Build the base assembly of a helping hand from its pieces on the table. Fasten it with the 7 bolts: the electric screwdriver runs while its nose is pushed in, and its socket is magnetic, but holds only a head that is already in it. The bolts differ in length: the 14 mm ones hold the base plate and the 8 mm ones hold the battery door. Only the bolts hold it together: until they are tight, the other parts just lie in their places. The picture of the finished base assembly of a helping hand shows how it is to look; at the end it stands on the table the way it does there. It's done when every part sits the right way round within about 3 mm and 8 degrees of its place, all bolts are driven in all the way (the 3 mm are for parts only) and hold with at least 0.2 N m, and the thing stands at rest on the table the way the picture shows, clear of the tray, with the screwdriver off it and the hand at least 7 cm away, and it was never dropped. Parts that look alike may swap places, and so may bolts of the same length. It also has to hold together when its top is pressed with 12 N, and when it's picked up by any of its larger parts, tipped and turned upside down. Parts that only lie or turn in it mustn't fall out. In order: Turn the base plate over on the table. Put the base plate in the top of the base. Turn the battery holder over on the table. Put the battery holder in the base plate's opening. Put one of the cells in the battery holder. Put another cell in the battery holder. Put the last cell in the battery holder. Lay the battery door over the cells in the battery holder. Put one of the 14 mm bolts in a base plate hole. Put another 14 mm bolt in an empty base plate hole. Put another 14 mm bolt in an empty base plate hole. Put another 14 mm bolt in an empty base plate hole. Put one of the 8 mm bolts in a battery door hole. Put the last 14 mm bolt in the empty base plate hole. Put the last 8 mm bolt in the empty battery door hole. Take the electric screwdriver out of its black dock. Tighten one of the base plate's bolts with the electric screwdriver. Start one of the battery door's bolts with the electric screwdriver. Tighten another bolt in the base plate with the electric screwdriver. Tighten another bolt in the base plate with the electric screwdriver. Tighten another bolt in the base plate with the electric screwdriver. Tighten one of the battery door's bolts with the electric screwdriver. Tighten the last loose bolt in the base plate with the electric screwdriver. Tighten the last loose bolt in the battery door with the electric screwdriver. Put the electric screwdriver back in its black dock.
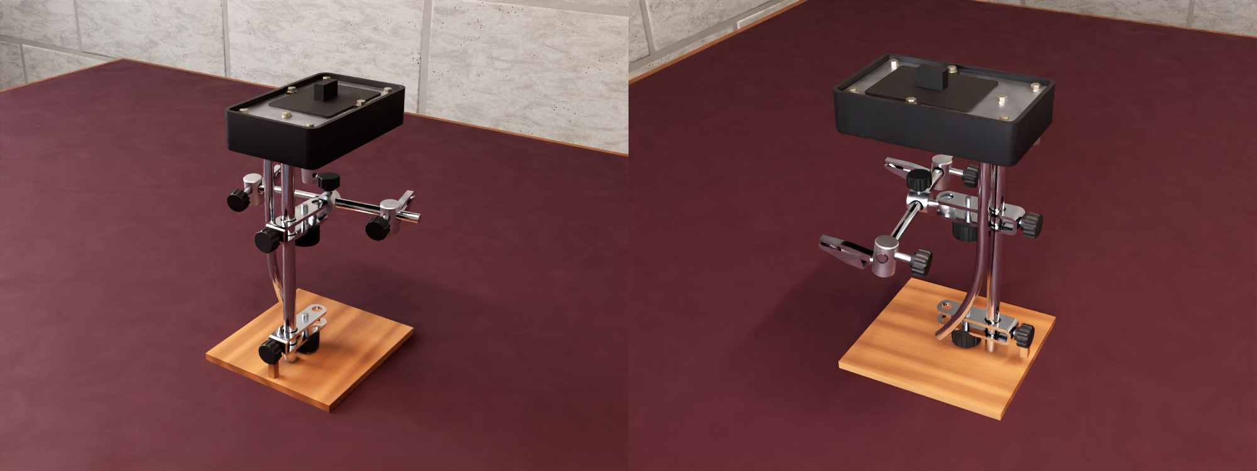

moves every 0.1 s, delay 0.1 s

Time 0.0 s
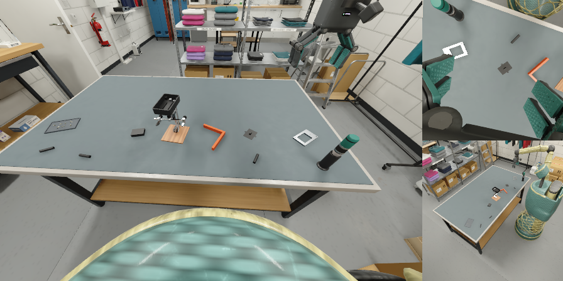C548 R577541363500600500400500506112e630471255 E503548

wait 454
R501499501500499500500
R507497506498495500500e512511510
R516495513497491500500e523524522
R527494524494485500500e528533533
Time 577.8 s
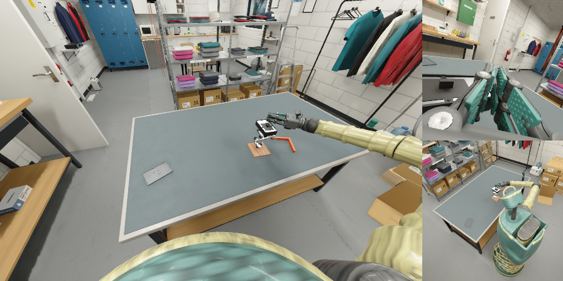C542 R589616429406497534534500594006e671576300 E490542

hold
hold
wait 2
Re495474509
hold
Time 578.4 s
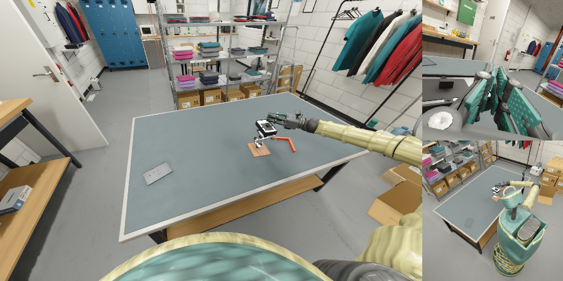C542 R589616429406497534534500594006e671576300 E490542

hold
R499502499
hold
hold
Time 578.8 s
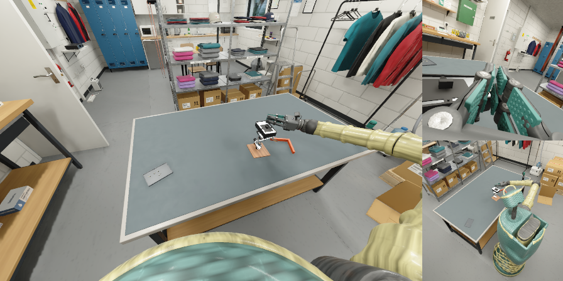C542 R589618429406497534534500594006e670572302 E490542

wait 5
R500501500
hold
R500500499
R500500499500500499504
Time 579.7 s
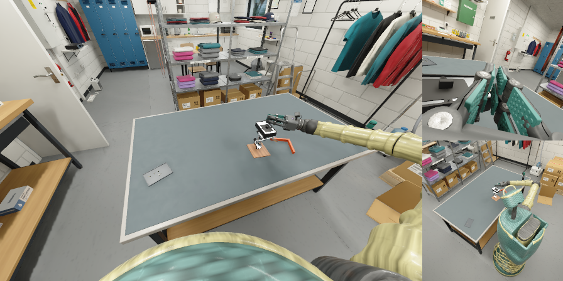C542 R589618429406497534534500594006e670572302 E490542

hold
hold
hold
hold
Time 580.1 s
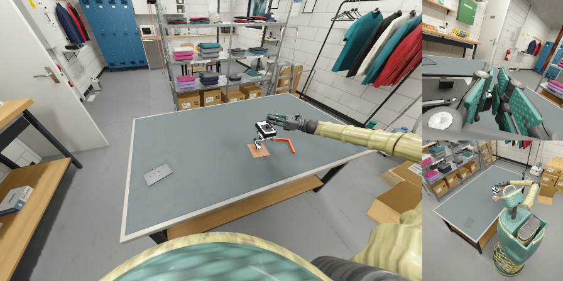C542 R589618429406498534534500594010e670572302 E490542

hold
hold
R499499500
hold
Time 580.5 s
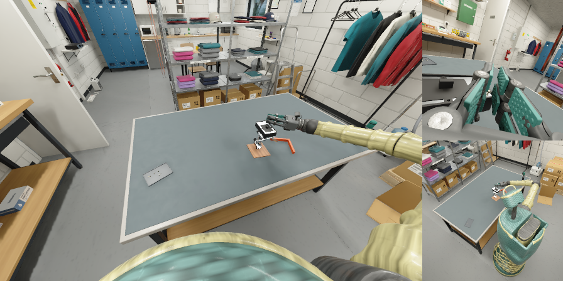C542 R589618429406498534534500594010e670572302 E490542

R499497499
R499495499
R499494500
R499495500500500500509
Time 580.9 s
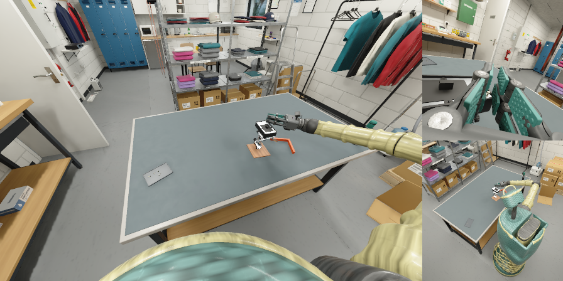C542 R589617429406498534534500594011e670572301 E490542

hold
R500498499
hold
hold
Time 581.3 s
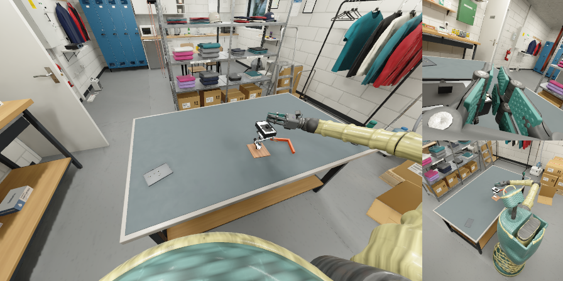C542 R589616429406498534534500594011e671572301 E490542

hold
hold
hold
hold
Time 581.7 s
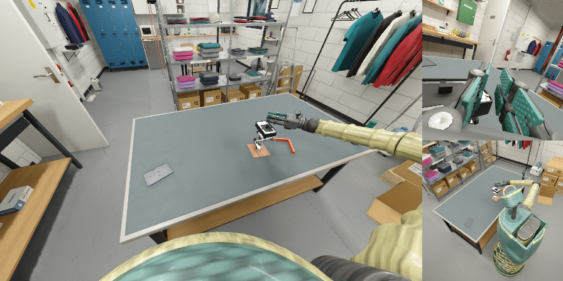C542 R589616429406498534534500594020e671572301 E490542

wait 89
R499499500500500500504
R501495498
R504488494500499499500
R494485486499497497500
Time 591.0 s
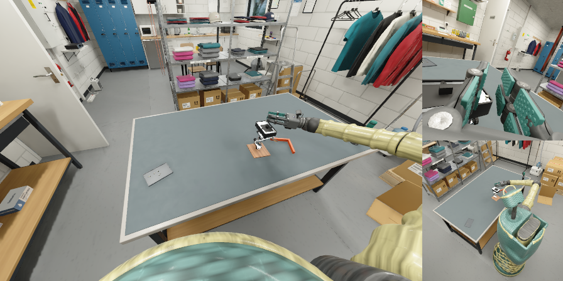C542 R590615428406498534534500594023e671572300 E490542

R474486479498493493500
R460488474497490490500
R454489471497488489500
R453489469498488489504
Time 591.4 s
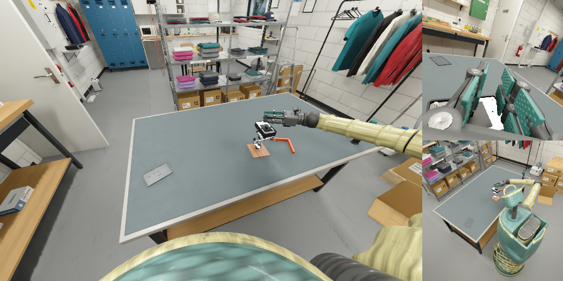C542 R577609418403509523523500597024e671569296 E490542

R454489469499488489500
R454489470499488488500
R455490472499488488500e492482512
R455491473499488489500
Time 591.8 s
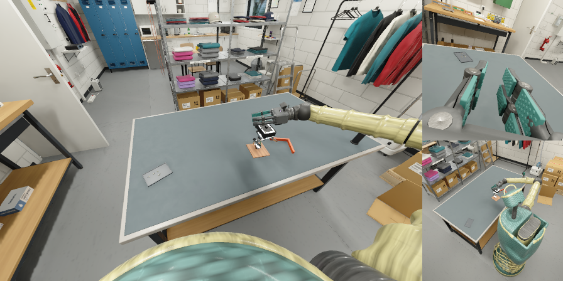C542 R555604404404528504504500600027e668560300 E490542

R456493474500488489500
R457494474501488488500
R457497473501488488503
R454500473502488489503e475470526
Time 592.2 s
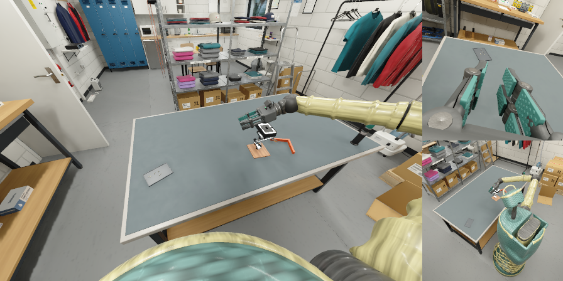C542 R539602394410542490488500599028e664551307 E490542

R450503473502487488496
R451507475503487488500
R452510478504488488500e460469532
R454513480504488489500
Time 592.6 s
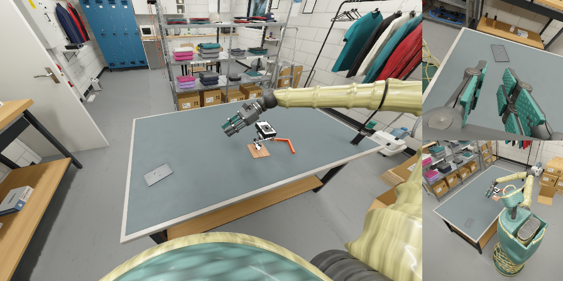C542 R518605383422558475470500595027e651536320 E490542

R454515483504487489500
R453516486505488489500
R451518488506488489505e441475533
R452520489506488490500
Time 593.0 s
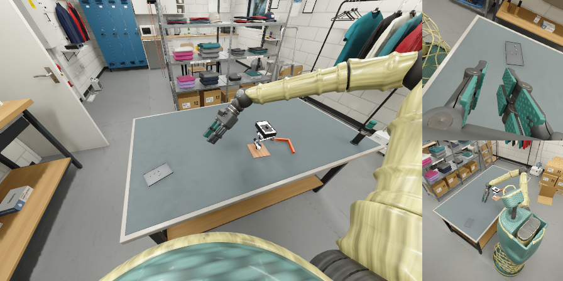C542 R498611376439572467452500588027e629523334 E490542

R455521490506488491500
R456524490507489491500e436484523
R456529491508489491500
R456532492508489492500
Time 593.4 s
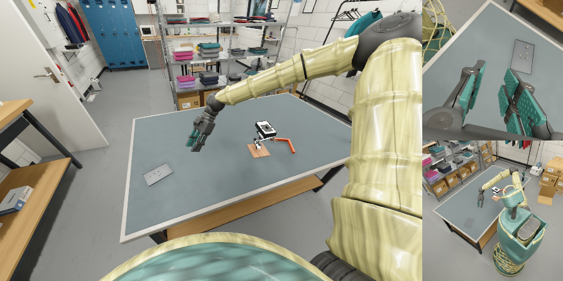C542 R477621372457583464437500578032e601515347 E490542

R457533493508489492500e431496517
R457533492508489492500
R456532492509489493500
R455531492509489494500e428500505
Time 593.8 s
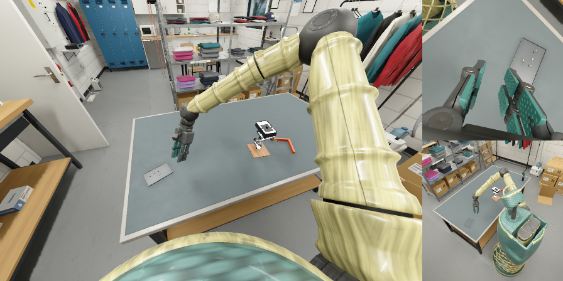C542 R458636368474591468424501565032e569513355 E490542

R455530492510489494504
R457528492510489494500e430503495
R458525492510490495500
R459526493510490496500
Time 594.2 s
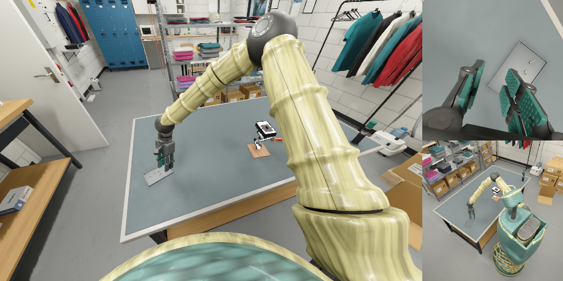C542 R439649365487597478414501551036e538514356 E490542

R462527494510490496500e439508487
R472527496508493497500
R486523500504497499500
R496515501502499500503
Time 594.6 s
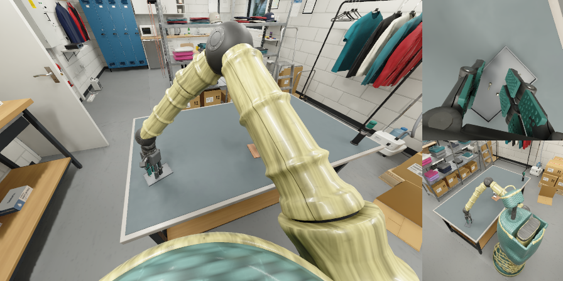C542 R425661362495599488408500540036e512518351 E490542

hold
R500500500500500500496
hold
R501500501
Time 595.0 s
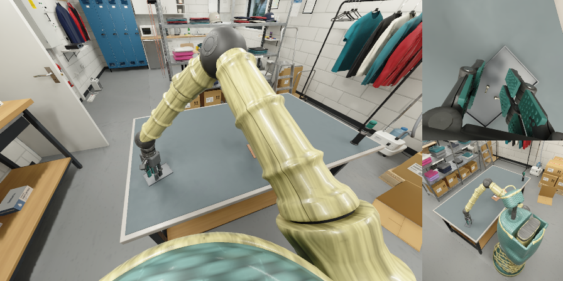C542 R424664363495599489408500539034e509520351 E490542

hold
hold
hold
hold
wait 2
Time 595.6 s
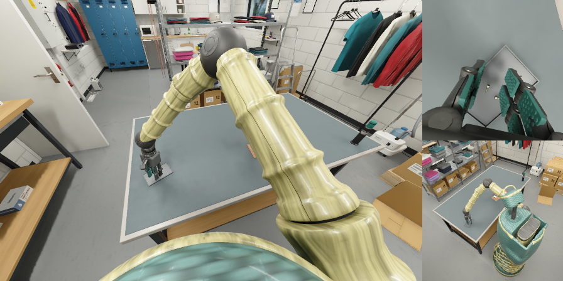C542 R424664363495599489408500539034e509521351 E490542

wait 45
R500502500501500500477
R500506500501502500500
R500510500501503500500
R500510500501502500500
R500509500501501500500
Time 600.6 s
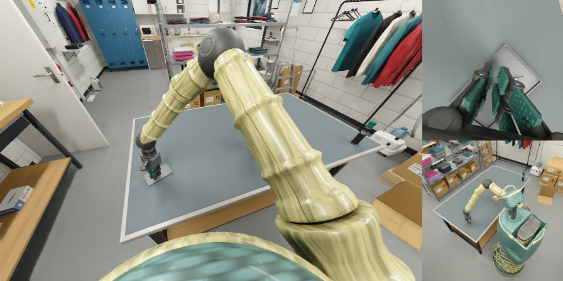C542 R424666363495599490409500541012e507521351 E490542

R500507500
R500505500
R500503500
hold
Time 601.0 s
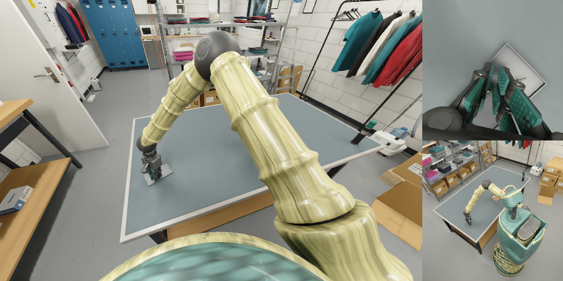C542 R424670363495599491409499542011e505522350 E490542

hold
hold
Re481488484
hold
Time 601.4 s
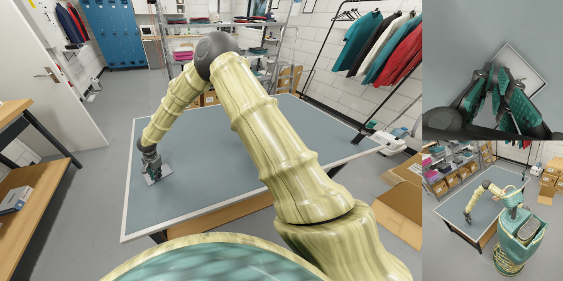C542 R424670363495599491409499542011e504522350 E490542

hold
hold
hold
hold
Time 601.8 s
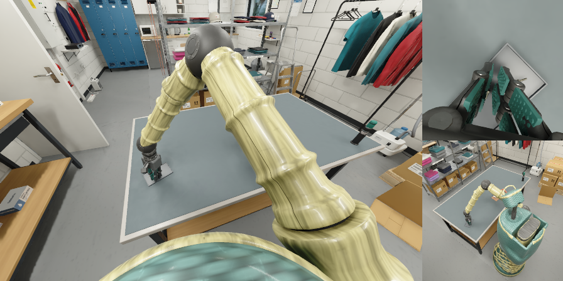C542 R424670363495599491409499542011e499519346 E490542

hold
hold
hold
hold
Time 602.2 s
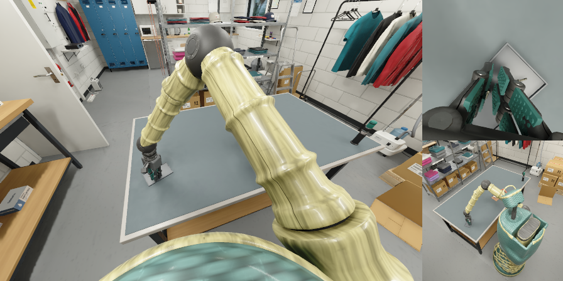C542 R424670363495599491409499542011e500519346 E490542

hold
hold
R500500500500500500494
R500500500500500500494
R500500500500500500494
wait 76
R501495500500501500500
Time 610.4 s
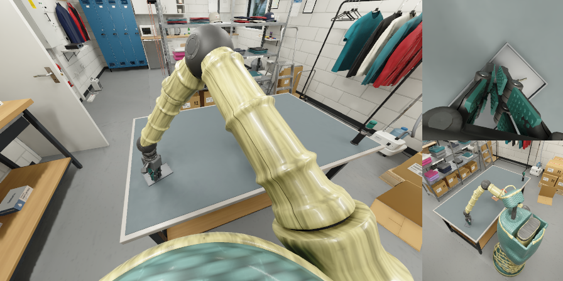C542 R424670363495599491409499542006e500519346 E490542

R501487501499501500500
R506475502498501500500
R516465504496502502500
R525461505493504503500e551482511
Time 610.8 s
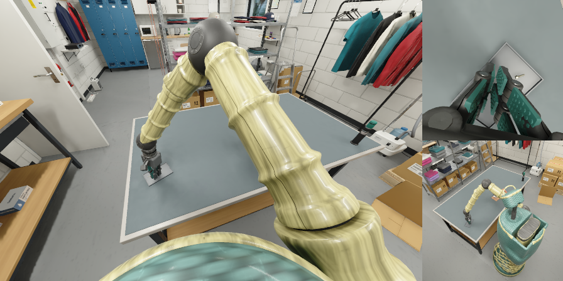C542 R425664363495599490410500544006e503516346 E490542

R533462506491505504500
R536465506491505505500
R538466506491505505500e568493512
R538465506490505505500
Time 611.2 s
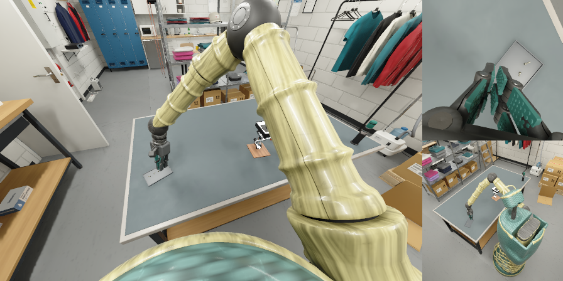C542 R438648366488597480413499549006e527508350 E490542

R538464507490505505500
R539463508490506505500
R538462508491506506500e567500498
R538462509491505506500
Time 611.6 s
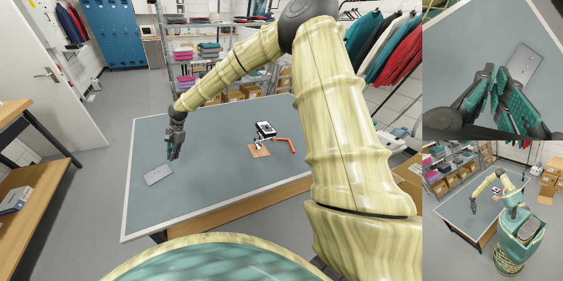C542 R455632369478592468418500557006e556505351 E490542

R539464511491505506500
R538467512491505506500e558509493
R538470511491505506500
R540472512490506507500
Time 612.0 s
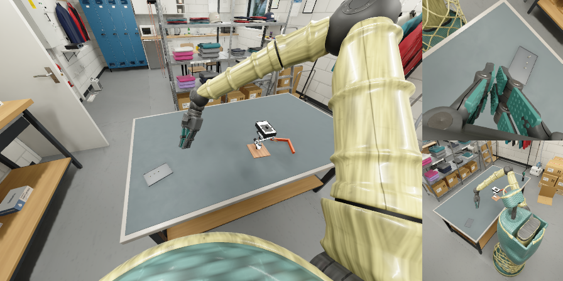C542 R472616373466585460423499563006e584507348 E490542

R540473514491506507500
R540474516491505508500e550518488
R541476516491505508500
R544480517491506508500e545521487
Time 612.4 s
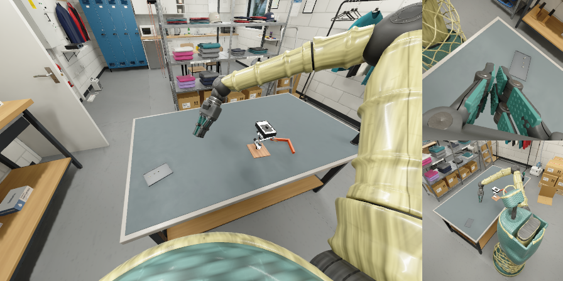C542 R492602380452573452429500571006e611514342 E490542

R546483519491506508500
R546488520492506508500e540526488
R546492523492506509500
R546496524492505509500
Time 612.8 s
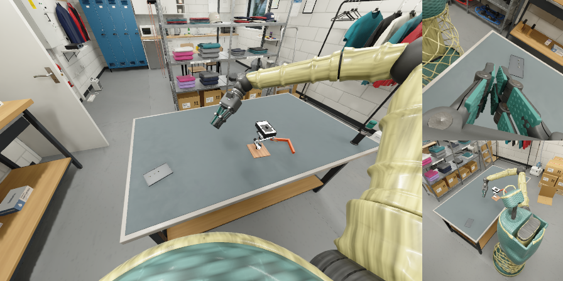C542 R509596387440562449436500576006e625522337 E490542

R546499524492506509500
R544503525493506509500e523527494
R542506526494505508500
R541509527494505508500
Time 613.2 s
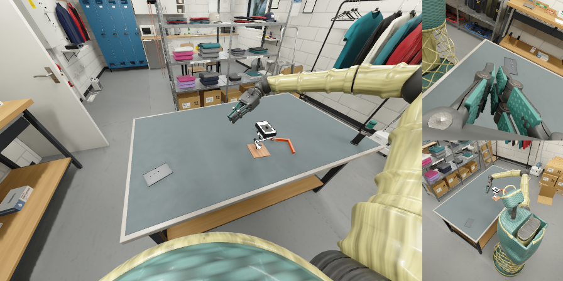C542 R532596399427545449443500582006e639536333 E490542

R540512527494505509500e511527501
R540513526495505509500
R541514524495505508500
R540513524495505508500
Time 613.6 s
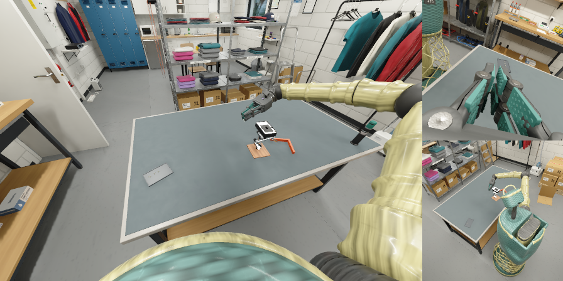C542 R550601411418531452450500586006e643547333 E490542

R540514526495506509500e503527505
R539515526496505509500
R538517525496505508500
R527517519497504506500
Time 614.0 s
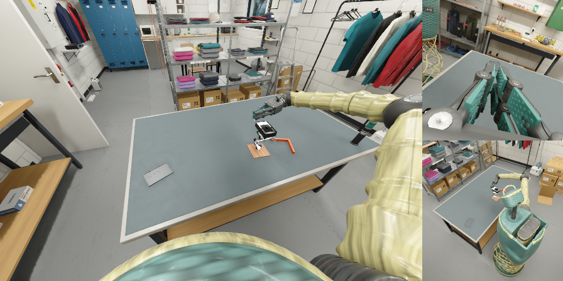C542 R567606421412518457456500590006e643555335 E490542

R512518509
R501513502
R498506500500500500500
hold
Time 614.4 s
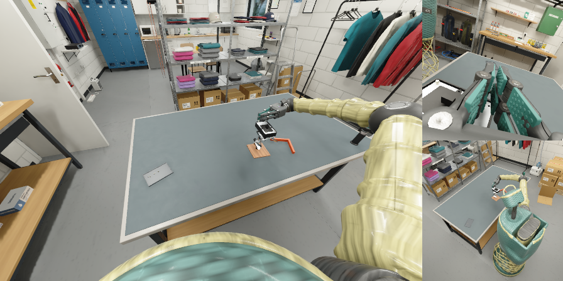C542 R574614426409512459459500591006e641562339 E490542

R499499499
hold
hold
hold
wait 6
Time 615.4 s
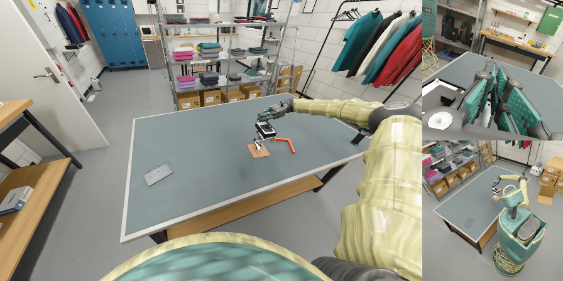C542 R574614426409512459459500591006e641562339 E490542

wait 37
R499501501
R499503503
R499504505
R499504505
R499503503
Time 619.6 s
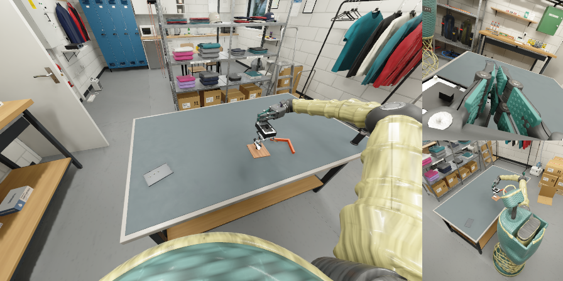C542 R574615427409512459459500591006e640563340 E490542

R500502501
hold
R499500500
R499501499
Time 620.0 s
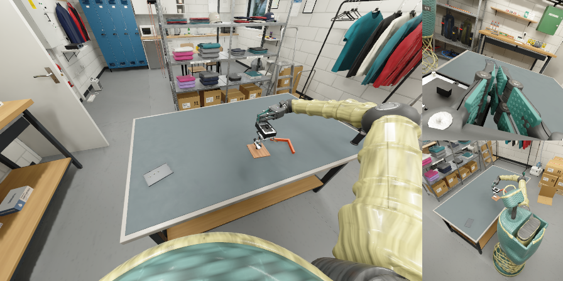C542 R574616428409512459459500591006e639564341 E490542

hold
hold
R499500500
R499501500
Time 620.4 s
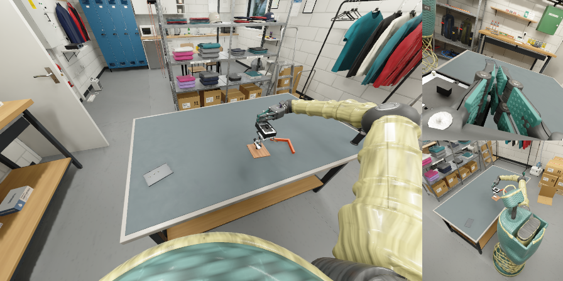C542 R574617428409512459459500591006e639564341 E490542

R499501500
R499501499
hold
R499500499
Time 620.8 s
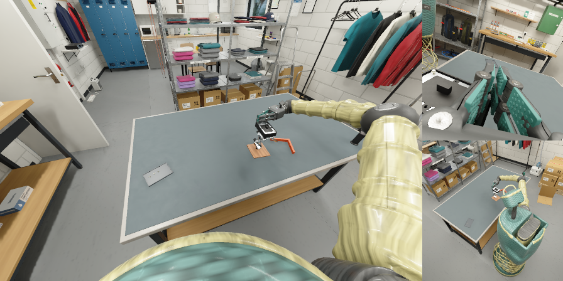C542 R574618428409512459459500591006e638564341 E490542

R499500500
R499501500
hold
R499501499
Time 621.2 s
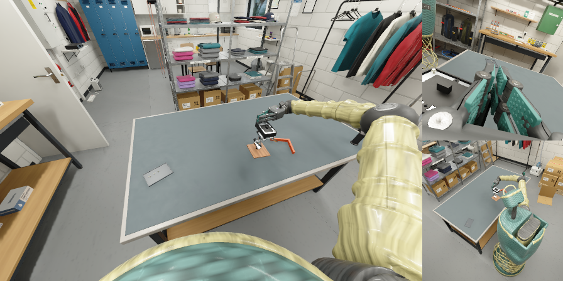C542 R574618428409512459459500591006e638564342 E490542

hold
hold
hold
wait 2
Re479472512
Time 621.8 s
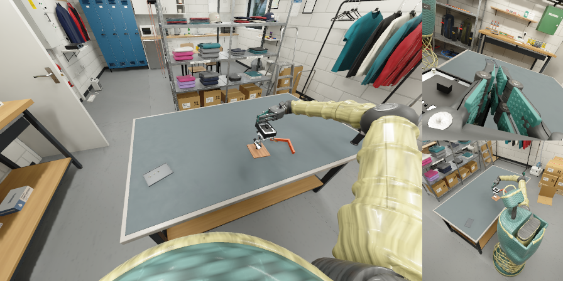C542 R574618428409512459459500591006e638564342 E490542

hold
hold
hold
hold
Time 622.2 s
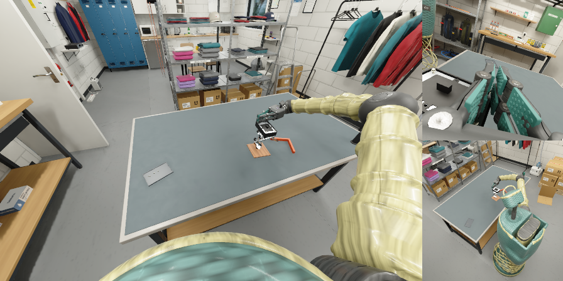C542 R575617428409512460459500591006e634556344 E490542

hold
R499500500
hold
hold
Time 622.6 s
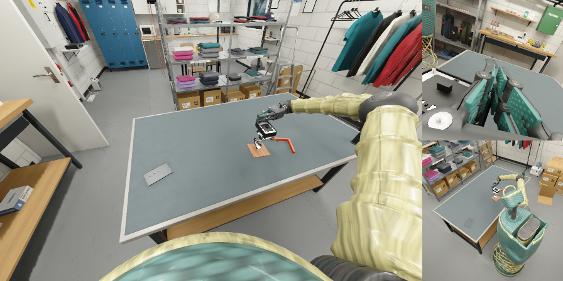C542 R574617428409512459459500591006e633556344 E490542

R499500500500500500504
hold
hold
hold
